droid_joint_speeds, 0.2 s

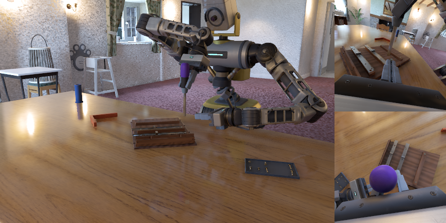R joints 116 6 -98 107 85 -89 111, 407 30 965, 50 -10 -86, -19 -98 0, 29. L joints 23 48 -35 101 130 -59 99, 400 92 850, 0 -99 -15, -100 0 0, 2. Torso joints 311. Base. Camera 1312 636 1151, -77 -59 -26, -61 79 0

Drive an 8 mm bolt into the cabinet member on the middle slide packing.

[0.14, -0.34, 0.24, -0.44, 0.22, -0.19, -0.13, 1.00, 0.00, 0.00, 0.00, 0.00, 0.00, 0.00, 0.00, 1.00, 0.000, 0.000, 0.000, 0.00]
